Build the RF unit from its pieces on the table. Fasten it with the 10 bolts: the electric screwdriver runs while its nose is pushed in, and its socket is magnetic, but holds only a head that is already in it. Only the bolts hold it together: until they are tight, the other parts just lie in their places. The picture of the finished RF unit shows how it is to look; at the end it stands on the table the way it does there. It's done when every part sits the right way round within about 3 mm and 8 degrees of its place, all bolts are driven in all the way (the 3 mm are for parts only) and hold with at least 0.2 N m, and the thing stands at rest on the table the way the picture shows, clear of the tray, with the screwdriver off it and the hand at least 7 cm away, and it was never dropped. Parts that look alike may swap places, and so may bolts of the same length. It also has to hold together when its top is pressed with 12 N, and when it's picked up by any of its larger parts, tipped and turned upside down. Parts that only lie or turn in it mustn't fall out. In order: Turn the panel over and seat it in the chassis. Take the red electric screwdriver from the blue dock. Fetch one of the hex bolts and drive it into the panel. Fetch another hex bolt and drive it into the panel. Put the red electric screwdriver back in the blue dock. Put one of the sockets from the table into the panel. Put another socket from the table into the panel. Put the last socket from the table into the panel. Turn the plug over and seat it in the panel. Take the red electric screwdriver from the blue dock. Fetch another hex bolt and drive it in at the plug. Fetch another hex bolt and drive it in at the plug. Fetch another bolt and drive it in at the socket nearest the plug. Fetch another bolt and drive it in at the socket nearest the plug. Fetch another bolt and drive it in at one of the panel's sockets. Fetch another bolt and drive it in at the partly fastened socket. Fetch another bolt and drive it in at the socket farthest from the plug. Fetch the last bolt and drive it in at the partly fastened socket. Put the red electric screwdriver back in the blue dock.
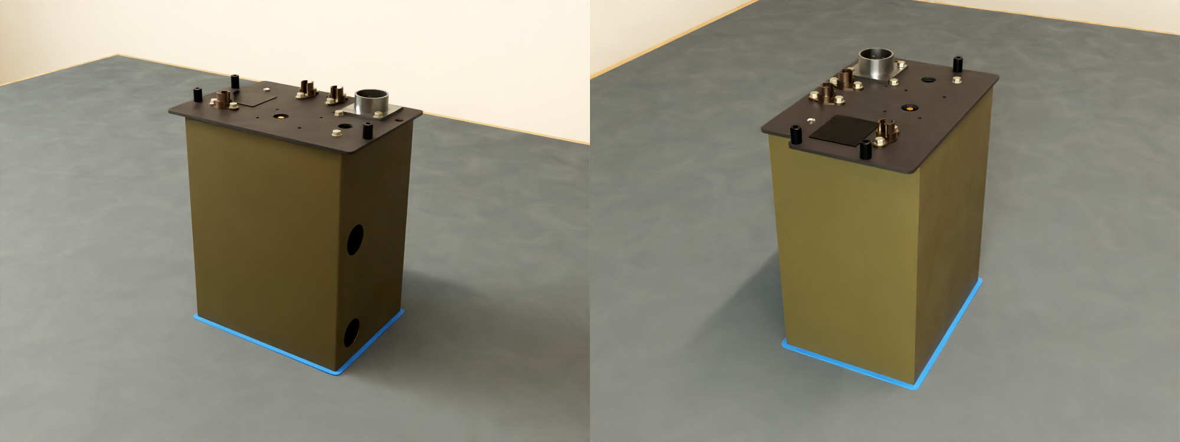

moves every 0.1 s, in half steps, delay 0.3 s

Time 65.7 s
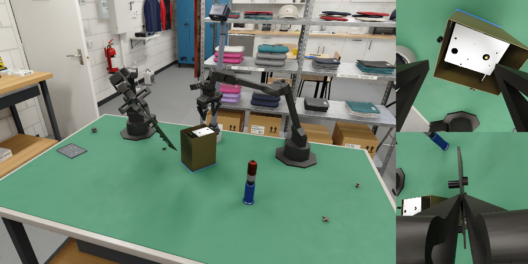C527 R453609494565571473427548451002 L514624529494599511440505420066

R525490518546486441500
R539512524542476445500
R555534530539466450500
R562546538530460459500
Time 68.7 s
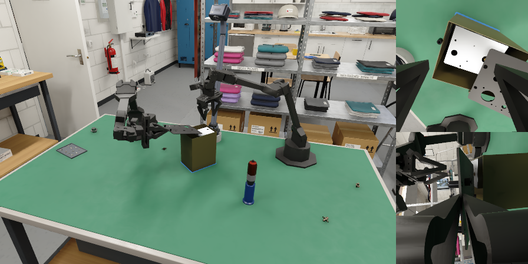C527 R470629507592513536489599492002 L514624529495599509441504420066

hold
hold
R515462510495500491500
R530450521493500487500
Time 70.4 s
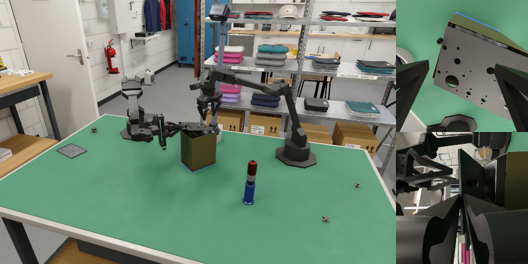C527 R485630516595500533501600497003 L514624529495599509441504420066

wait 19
R518456519
R521454516
R522450512
R526444511
R529438511
R531438512
R532440514
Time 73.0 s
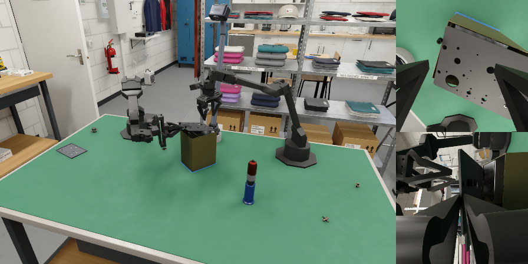C527 R485630516595499532501600497003 L514624529495599509441504420066

R532438517
R533440518
R530452521
R526466522
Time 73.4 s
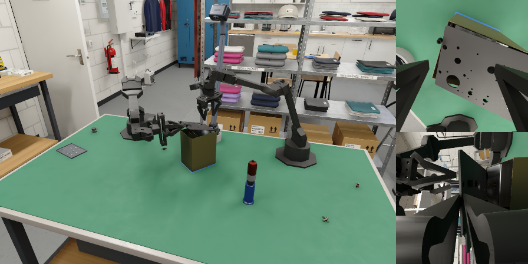C527 R487628515595500532501600497003 L514623529495599509441504420066

R523476522
R522484521
R521484519
R518480516
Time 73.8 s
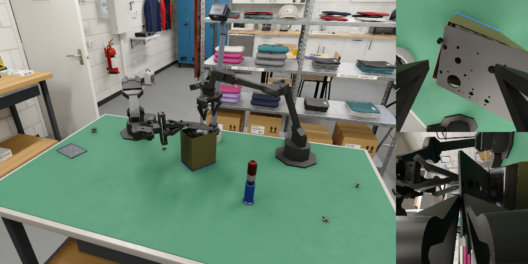C527 R487626514595499531501600497003 L514623529495599509441504420066

R516480515
R516480515
R515478513
hold
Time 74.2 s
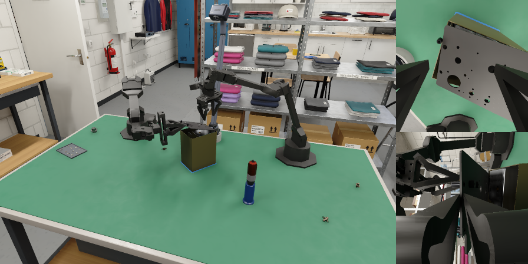C527 R487627514595499531502600495003 L514623529495599509441504420066

R521472516
R525466521
R526464522
hold
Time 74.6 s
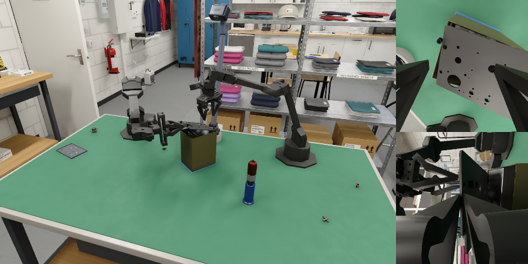C527 R487627514595499531502600496003 L514623529495599509441504420066

R526464522
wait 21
R523464519
R519462515
R515458510
R512454508
R512448508
R512438510
R515438510
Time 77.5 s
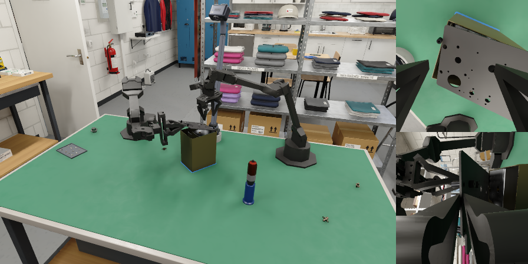C527 R488626514595499531502600496003 L514623529495599509441504420066

R518444511
R521454508
R525462507
R528468507
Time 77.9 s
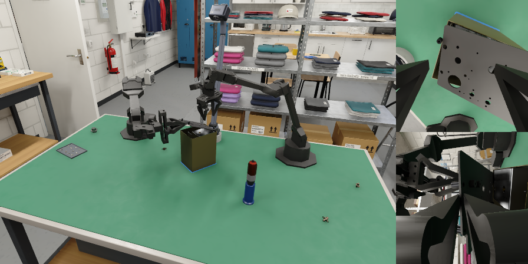C527 R489624514594500533501600497004 L514623529495599509441504420066

R529472508
R529478511
R526482517
R525486518
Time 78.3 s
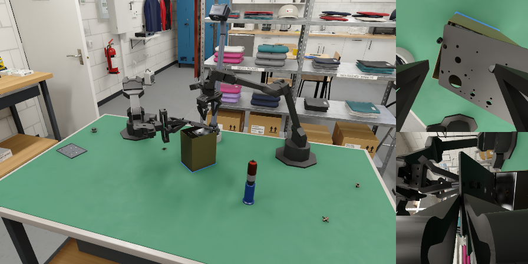C527 R490623513595500532502600496004 L514623529495599509441504420066

R522488518
R519488518
R516484515
R515482513
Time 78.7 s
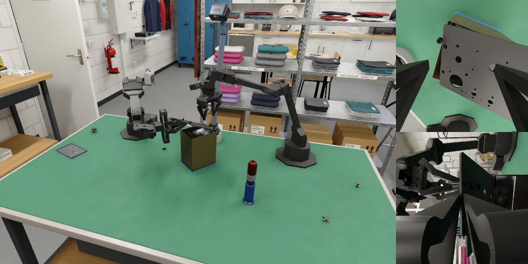C527 R490623512595499531502600495004 L514623529495599509441504420066

hold
R515480513
R514478512
R516474515
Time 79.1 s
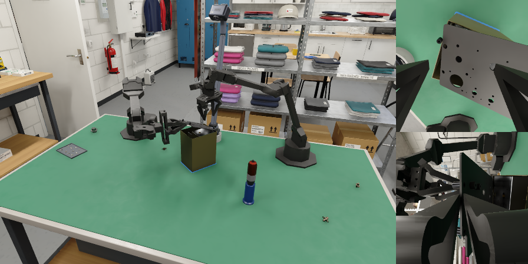C527 R490624512595499531503600495004 L514623529495599509441504420066

R523462519
R526458522
hold
hold
hold
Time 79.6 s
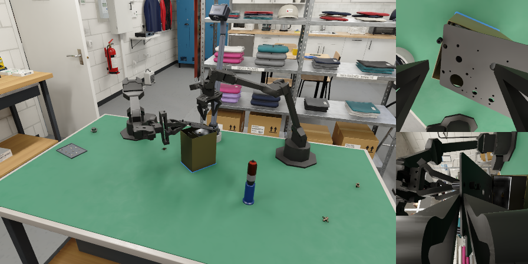C527 R490624512595499531503600496003 L514623529495599509441504420066

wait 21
R522458521
R518458516
R514456512
R511452509
R511446509
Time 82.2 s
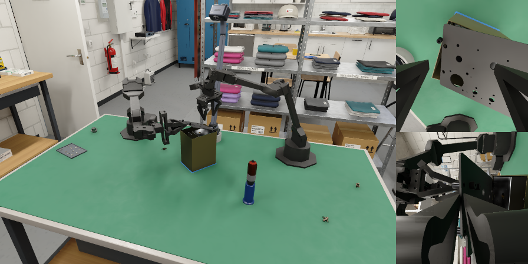C527 R490624512595499531502600497003 L514623529494599509441504420066

R512438510
R515440510
R518448511
R522458509
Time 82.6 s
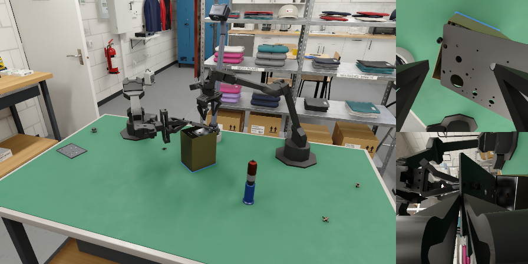C527 R491622512595499532502600496004 L514623529494599509441504420066

R525466509
R528472510
R529474511
R525480512
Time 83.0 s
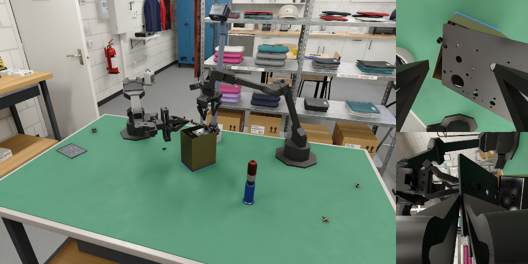C527 R491620512595500533502600497003 L514623529494599509441504420066

R519484515
R518486516
R515490516
R514488515
